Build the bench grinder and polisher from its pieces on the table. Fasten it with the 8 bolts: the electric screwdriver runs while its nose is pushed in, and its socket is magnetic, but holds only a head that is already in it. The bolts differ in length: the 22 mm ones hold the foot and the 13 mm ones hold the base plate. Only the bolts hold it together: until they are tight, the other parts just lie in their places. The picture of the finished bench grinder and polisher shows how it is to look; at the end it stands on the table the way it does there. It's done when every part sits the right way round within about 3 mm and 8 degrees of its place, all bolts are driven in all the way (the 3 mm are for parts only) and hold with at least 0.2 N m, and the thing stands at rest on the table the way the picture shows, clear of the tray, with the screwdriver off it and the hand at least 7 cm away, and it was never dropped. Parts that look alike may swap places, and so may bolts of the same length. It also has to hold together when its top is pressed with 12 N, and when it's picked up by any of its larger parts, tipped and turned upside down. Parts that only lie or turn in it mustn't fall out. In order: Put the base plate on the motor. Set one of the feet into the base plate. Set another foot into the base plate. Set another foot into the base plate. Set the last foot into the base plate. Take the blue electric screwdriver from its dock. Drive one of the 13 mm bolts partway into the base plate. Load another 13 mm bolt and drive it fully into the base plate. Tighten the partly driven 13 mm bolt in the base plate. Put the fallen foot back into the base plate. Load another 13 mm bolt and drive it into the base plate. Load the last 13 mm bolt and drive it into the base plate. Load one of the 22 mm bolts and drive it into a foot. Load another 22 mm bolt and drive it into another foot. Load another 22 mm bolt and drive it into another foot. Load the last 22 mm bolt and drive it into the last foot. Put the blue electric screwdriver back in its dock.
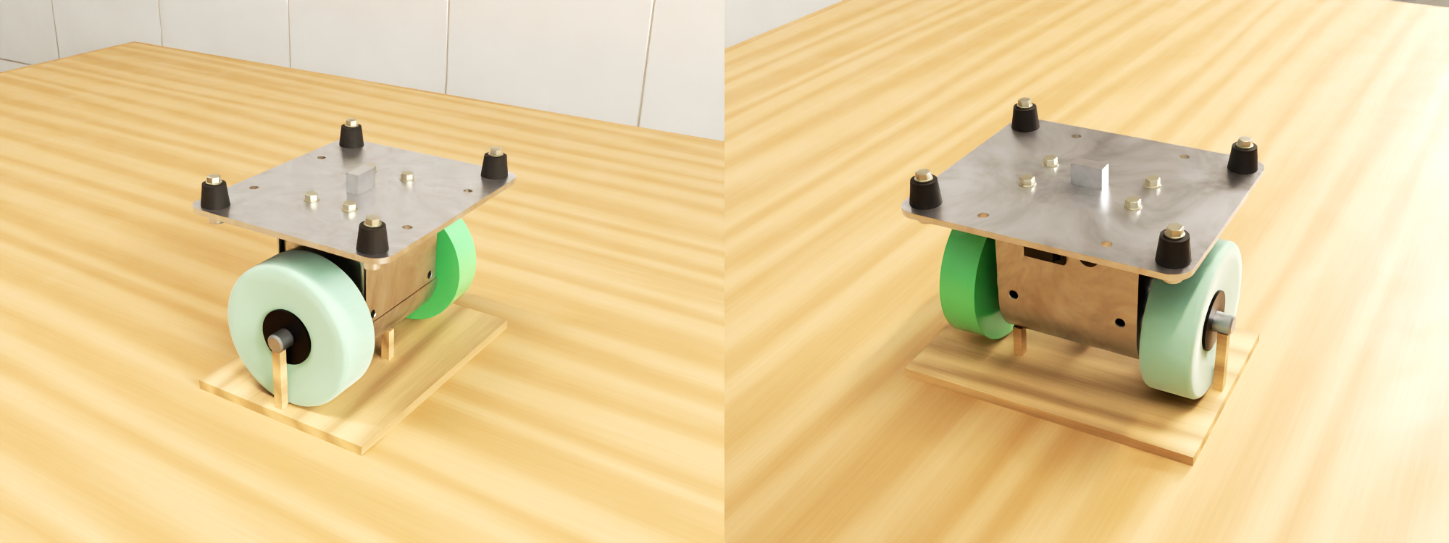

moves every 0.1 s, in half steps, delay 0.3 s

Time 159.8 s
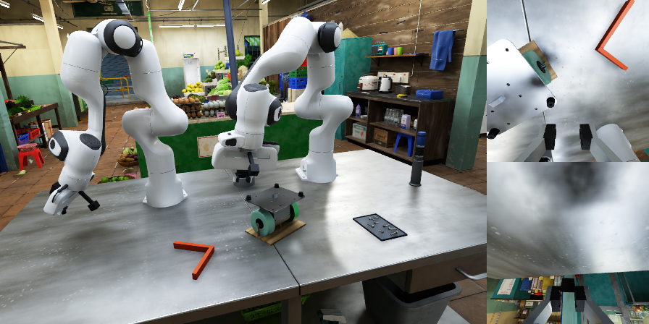C518 R336615489449586502498501400015e393475526 L493588474480598503405481475027e563482558

R528484440499504477500 L478474477503502526500
R534484443499504475500 L480474475503502526500
R537484444500502473500 L478470477504502528500
R548482443502502471500 L475468472505502531500
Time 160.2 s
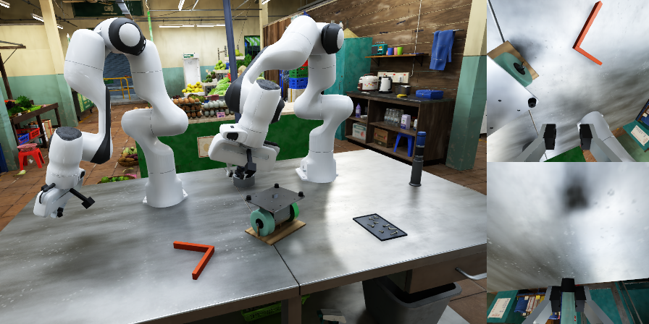C518 R341611476466594503497502400015e395474528 L489582469462592507410464476027e564483556

R559478442502504465500 L472464469504504535500
R571476442503506463500 L468462466506504537500
R580476447503506461500 L469462464505502539500
R587476453503504461500 L463472470504502535500
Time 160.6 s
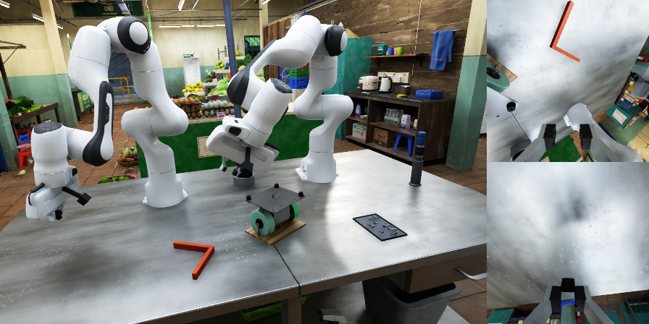C518 R349608464485599504495503400015e398474528 L484576464444582510418447477027e566485552

R590476458501504461500 L452488479504502528500
R592476463501504461500 L453502490503500520500
R593476467503504461500 L468510497502500509500
R593474473503506461500 L483508501
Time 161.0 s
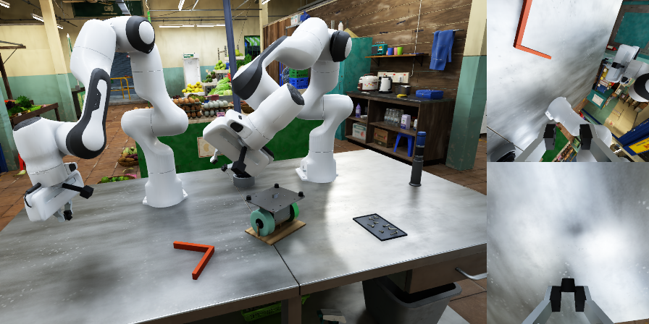C518 R365603453513599506493507401015e401474526 L477569457425564514434428476027e568489545

R594474478503506461500
R595474482503504461500 L499502502
R597474489506504460500
R598474494506504460500
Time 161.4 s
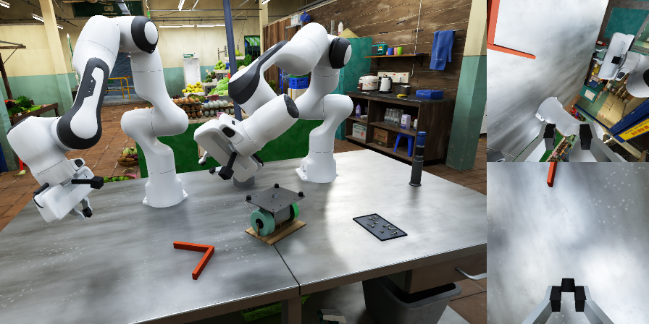C518 R386598446539592507492511401015e403474525 L469570456420558515440423476027e566493541

R597476497505504462500
R597476504505504462500
R597474510506504460500
R594474515506504460500
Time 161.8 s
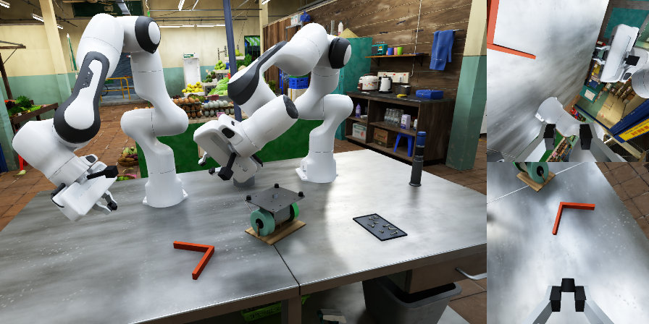C518 R407592443564577508493515401015e405474524 L469570456420558515441423476027e566493541

R592474519505504462500
R591474525505504462500
R591474531507504462500
R588474534507504462500
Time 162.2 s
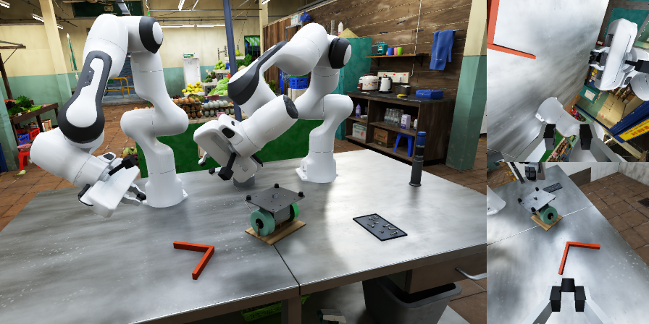C518 R428586444582556508496520402015e407474524 L469570456420558515441423476027e566493541

R587474536505502462500
R579478536506502464500
R569482533507502469500
R551486525505502476500
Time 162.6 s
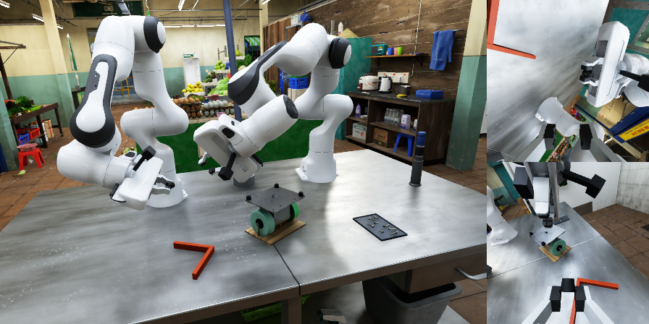C518 R448580450595531507499524403015e409474524 L469570456420558515440423476027e566493541

R532492518503500484500
R516496509502500492500
hold
hold
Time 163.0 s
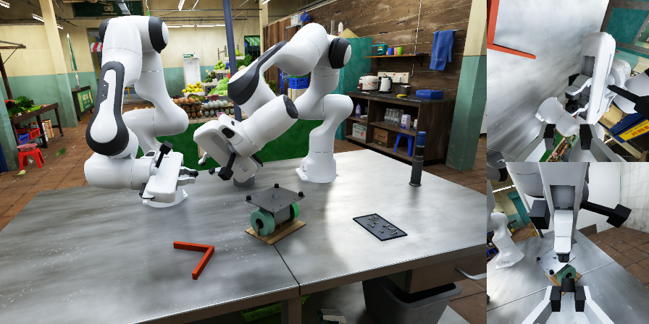C518 R463575456599509506504526404015e411474523 L469570456420558515440423476027e566493541

hold
hold
hold
hold
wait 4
